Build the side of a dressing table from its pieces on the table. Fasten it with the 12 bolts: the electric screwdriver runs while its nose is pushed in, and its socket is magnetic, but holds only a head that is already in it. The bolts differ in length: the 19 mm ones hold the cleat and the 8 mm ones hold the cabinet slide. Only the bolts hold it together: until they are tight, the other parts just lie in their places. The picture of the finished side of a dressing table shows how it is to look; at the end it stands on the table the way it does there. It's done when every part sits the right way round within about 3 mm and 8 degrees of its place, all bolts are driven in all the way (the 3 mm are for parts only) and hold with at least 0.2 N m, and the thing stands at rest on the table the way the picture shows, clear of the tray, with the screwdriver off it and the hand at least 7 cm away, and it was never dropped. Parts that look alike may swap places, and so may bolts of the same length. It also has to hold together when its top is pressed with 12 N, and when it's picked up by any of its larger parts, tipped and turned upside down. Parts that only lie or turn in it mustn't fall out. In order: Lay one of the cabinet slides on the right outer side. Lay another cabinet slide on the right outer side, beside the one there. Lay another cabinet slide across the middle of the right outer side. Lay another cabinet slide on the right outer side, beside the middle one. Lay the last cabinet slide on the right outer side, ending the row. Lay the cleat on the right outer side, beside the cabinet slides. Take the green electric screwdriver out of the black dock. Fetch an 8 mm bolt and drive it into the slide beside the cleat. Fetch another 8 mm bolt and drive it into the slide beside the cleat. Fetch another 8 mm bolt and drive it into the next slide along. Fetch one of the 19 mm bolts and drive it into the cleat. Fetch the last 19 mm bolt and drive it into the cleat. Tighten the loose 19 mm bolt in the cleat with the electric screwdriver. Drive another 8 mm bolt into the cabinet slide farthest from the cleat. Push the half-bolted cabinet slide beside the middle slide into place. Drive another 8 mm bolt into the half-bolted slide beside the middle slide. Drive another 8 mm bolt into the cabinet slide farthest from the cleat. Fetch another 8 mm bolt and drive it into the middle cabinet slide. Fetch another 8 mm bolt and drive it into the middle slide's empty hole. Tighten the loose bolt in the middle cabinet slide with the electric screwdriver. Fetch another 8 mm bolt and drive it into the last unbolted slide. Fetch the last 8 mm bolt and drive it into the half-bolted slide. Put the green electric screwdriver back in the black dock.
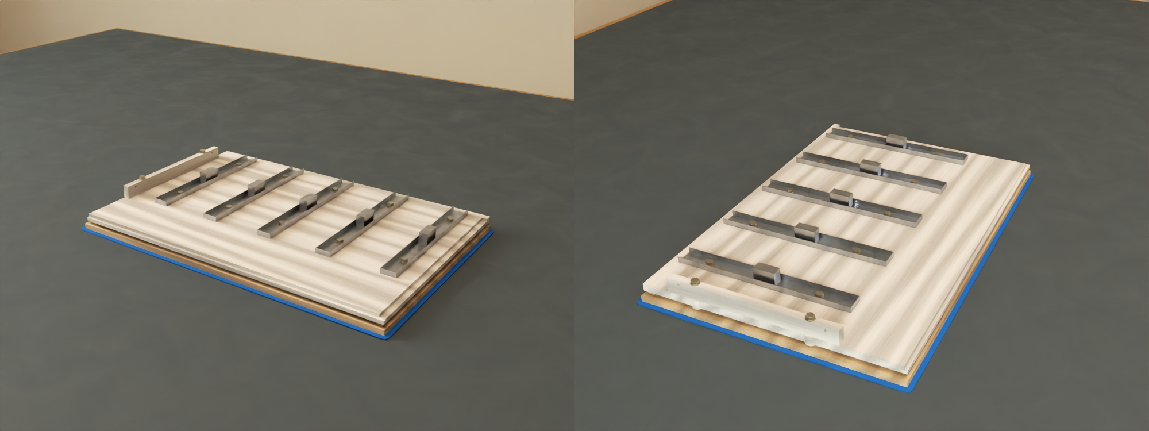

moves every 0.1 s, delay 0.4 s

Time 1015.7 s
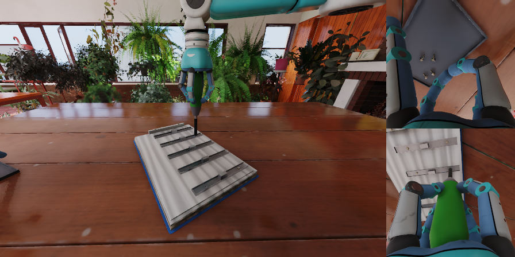C525 R499521344500600501594501466026t500480622i520500622m500519622r479500622e570465327 L373549292500600500593500463000t500505611i583500619m500494611r420500620e366475223 E476525

Rt501531479i460499466m504460467r539499468
Rt501531479i460499466m504460467r539499468
Rt501531479i460499466m504460467r539499468
Rt501531479i460499466m504460467r539499468
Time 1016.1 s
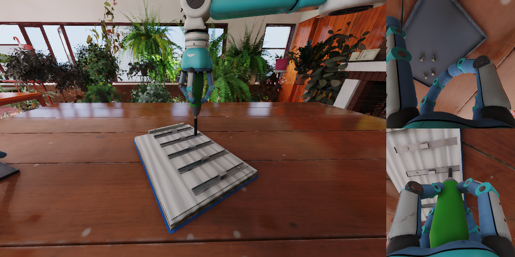C525 R499521344500600501594501466026t500480622i520500622m500519622r479500622e570465327 L373549292500600500593500463000t500505611i583500619m500494611r420500620e366475223 E476525

Rt501531479i460499466m504460467r539499468
Rt501531479i460499466m504460467r539499468
Rt501531479i460499466m504460467r539499468
Rt501531479i460499466m504460467r539499468
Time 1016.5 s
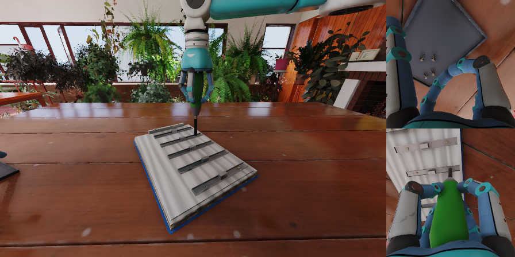C525 R499521344500600501594501466026t500480622i520500622m500519622r479500622e570465327 L373549292500600500593500463000t500505611i583500619m500494611r420500620e366475223 E476525

Rt501531479i460499466m504460467r539499468
Rt501531479i460499466m504460467r539499468
Rt501531479i460499466m504460467r539499468
Rt501531479i460499466m504460467r539499468
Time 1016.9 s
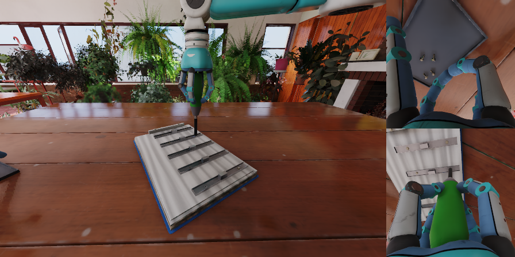C525 R499521344500600501594501466026t500480622i520500622m500519622r479500622e570465327 L373549292500600500593500463000t500505611i583500619m500494611r420500620e366475223 E476525

Rt501531479i460499466m504460467r539499468
Rt501531479i460499466m504460467r539499468
Rt501531479i460499466m504460467r539499468
Rt501531479i460499466m504460467r539499468
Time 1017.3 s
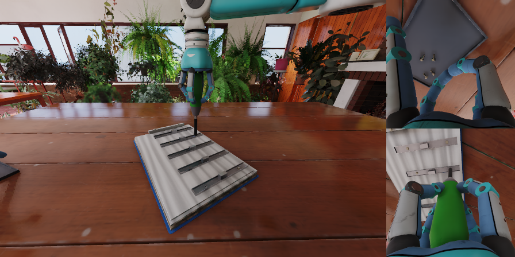C525 R499521344500600501594501466026t500480622i520500622m500519622r479500622e570465327 L373549292500600500593500463000t500505611i583500619m500494611r420500620e366475223 E476525

Rt501531479i460499466m504460467r539499468
Rt501531479i460499466m504460467r539499468
Rt501531479i460499466m504460467r539499468
Rt501531479i460499466m504460467r539499468
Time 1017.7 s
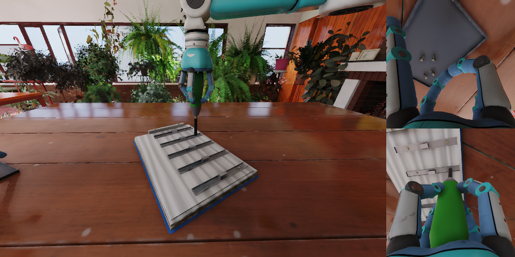C525 R499521344500600501594501466026t500480622i520500622m500519622r479500622e570465327 L373549292500600500593500463000t500505611i583500619m500494611r420500620e366475223 E476525

Rt501531479i460499466m504460467r539499468
Rt501531479i460499466m504460467r539499468
Rt501531479i460499466m504460467r539499468 Lm500511491
Rt501531479i460499466m504460467r539499468
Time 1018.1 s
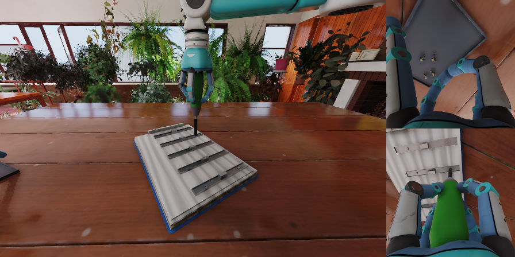C525 R499521344500600501594501466026t500480622i520500622m500519622r479500622e570465327 L373549292500600500593500463000t500505611i583500619m500494611r420500620e366475223 E476525

Rt501531479i460499466m504460467r539499468
Rt501531479i460499466m504460467r539499468
Rt501531479i460499466m504460467r539499468
Rt501531479i460499466m504460467r539499468
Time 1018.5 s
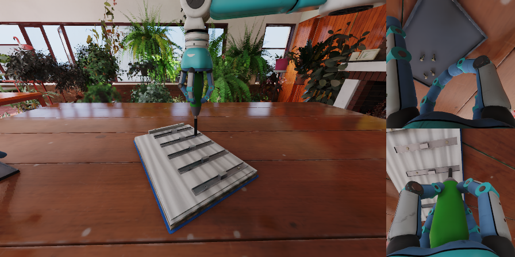C525 R499521344500600501594501466026t500480622i520500622m500519622r479500622e570465327 L373549292500600500593500463000t500506611i583500619m500494611r420500620e366475223 E476525

Rt501531479i460499466m504460467r539499468
Rt501531479i460499466m504460467r539499468
Rt501531479i460499466m504460467r539499468
Rt501531479i460499466m504460467r539499468
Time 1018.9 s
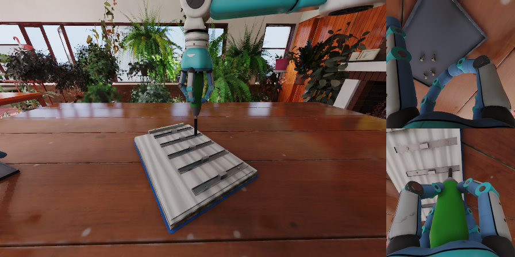C525 R499521344500600501594501466026t500480622i520500622m500519622r479500622e570465327 L373549292500600500593500463000t500506611i583500619m500494611r420500620e366475223 E476525

Rt501531479i460499466m504460467r539499468
Rt501531479i460499466m504460467r539499468
Rt501531479i460499466m504460467r539499468
Rt501531479i460499466m504460467r539499468
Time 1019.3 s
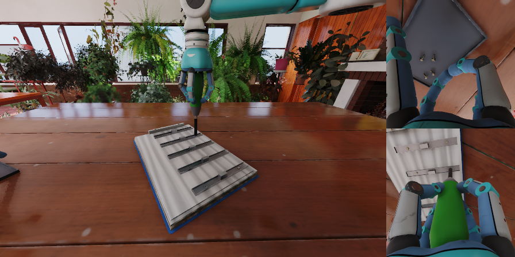C525 R499521344500600501594501466026t500480622i520500622m500519622r479500622e570465327 L373549292500600500593500463000t500506611i583500619m500494611r419500620e366475223 E476525

Rt501531479i460499466m504460467r539499468
Rt501531479i460499466m504460467r539499468
Rt501531479i460499466m504460467r539499468
Rt501531479i460499466m504460467r539499468
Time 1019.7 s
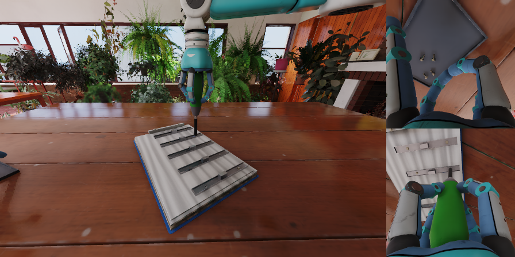C525 R499521344500600501594501466026t500480622i520500622m500519622r479500622e570465327 L373549292500600500593500463000t500506611i583500619m500494611r419500620e366475223 E476525

Rt501531479i460499466m504460467r539499468
Rt501531479i460499466m504460467r539499468
R501501500t501531479i460499466m504460467r539499468
R501498500t501531479i460499466m504460467r539499468
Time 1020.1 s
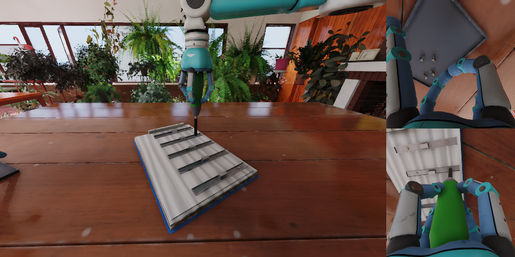C525 R499521344500600501594501466026t500480622i520500622m500519622r479500622e570465327 L373549292500600500593500463000t500506611i583500619m500494611r419500620e366475223 E476525

R501494499t501531479i460499466m504460467r539499468
R501491499t501531479i460499466m504460467r539499468
R501488498t501531479i460499466m504460467r539499468 L500498499
R502485496t501531479i460499466m504460467r539499468
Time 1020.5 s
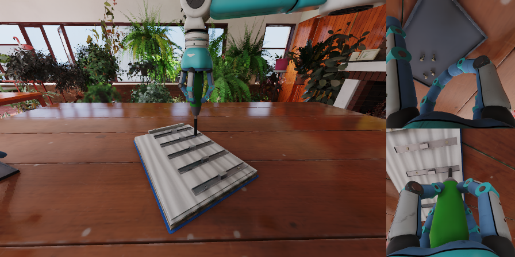C525 R499520344500600501594501466026t500480622i520500622m500519622r479500622e570464327 L373549292500600500593500463000t500506611i583500619m500494611r419500620e366475223 E476525

R502486496t501531479i460499466m504460467r539499468
Rt501531479i460499466m504460467r539499468
Rt501531479i460499466m504460467r539499468
Rt501531479i460499466m504460467r539499468
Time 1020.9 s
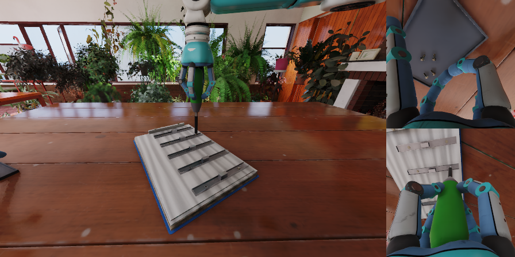C525 R500517344500600501594500466026t500480622i520500622m500519622r479500622e570463327 L373548292500600500593500463000t500506611i583500619m500494611r419500620e366475223 E476525

Rt501531479i460499466m504460467r539499468
Rt501531479i460499466m504460467r539499468
Rt501531479i460499466m504460467r539499468
Rt501531479i460499466m504460467r539499468
Rt501531479i460499466m504460467r539499468
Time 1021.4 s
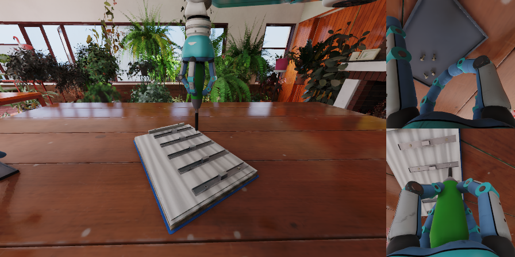C525 R500515343500600501594500466026t500480622i520500622m500519622r479500622e571462327 L373549292500600500593500463000t500506611i583500619m500494611r419500620e366475223 E476525

Rt501531479i460499466m504460467r539499468
Rt501531479i460499466m504460467r539499468
Rt501531479i460499466m504460467r539499468
Rt501531479i460499466m504460467r539499468
Rt501531479i460499466m504460467r539499468
Rt501531479i460499466m504460467r539499468
Rt501531479i460499466m504460467r539499468
Rt501531479i460499466m504460467r539499468
Rt501531479i460499466m504460467r539499468
Rt501531479i460499466m504460467r539499468
Rt501531479i460499466m504460467r539499468
Rt501531479i460499466m504460467r539499468
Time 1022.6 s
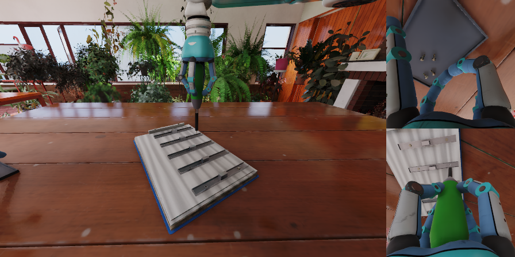C525 R500515343500600501594500466026t500480622i520500622m500519622r479500622e571462327 L373549292500600500593500463000t500506611i583500619m500494611r419500620e366475223 E476525

Rt501531479i460499466m504460467r539499468
R501497498t501531479i460499466m504460467r539499468
Rt501531479i460499466m504460467r539499468
R500497499t501531479i460499466m504460467r539499468
Rt501531479i460499466m504460467r539499468
Rt501531479i460499466m504460467r539499468
Rt501531479i460499466m504460467r539499468
Rt501531479i460499466m504460467r539499468
Rt501531479i460499466m504460467r539499468
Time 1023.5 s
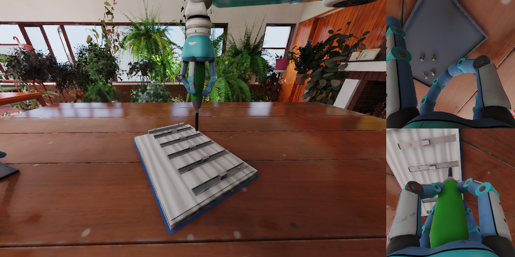C525 R500515343500600501594500466026t500480622i520500622m500519622r479500622e571462327 L373549292500600500593500463000t500506611i583500619m500494611r419500620e366475223 E476525

Rt501531479i460499466m504460467r539499468
Rt501531479i460499466m504460467r539499468
R500498499t501531479i460499466m504460467r539499468 Lt500494496
R500502501t501531479i460499466m504460467r539499468
R499505503t501531479i460499466m504460467r539499468
R499505502t501531479i460499466m504460467r539499468
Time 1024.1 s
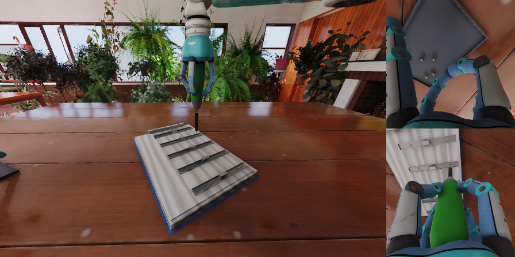C525 R500515343500600501594500466026t500480622i520500622m500519622r479500622e571462327 L373549292500600500593500463000t500506611i583500619m500494611r418500620e366475223 E476525

R500504500t501531479i460499466m504460467r539499468
Rt501531479i460499466m504460467r539499468 Lt500494495
Rt501531479i460499466m504460467r539499468
R500497499t501531479i460499466m504460467r539499468
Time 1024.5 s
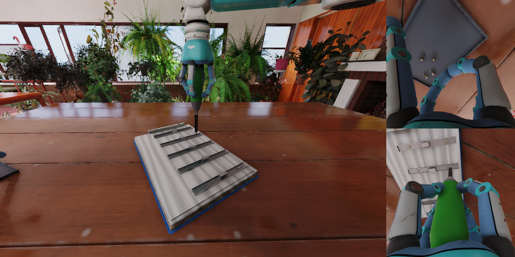C525 R499517344500600501594500466026t500480622i520500622m500519622r479500622e570463327 L373549292500600500593500463000t500505611i583500619m500494611r418500620e366475223 E476525

Rt501531479i460499466m504460467r539499468
Rt501531479i460499466m504460467r539499468
Rt501531479i460499466m504460467r539499468
Rt501531479i460499466m504460467r539499468
Rt501531479i460499466m504460467r539499468
Rt501531479i460499466m504460467r539499468
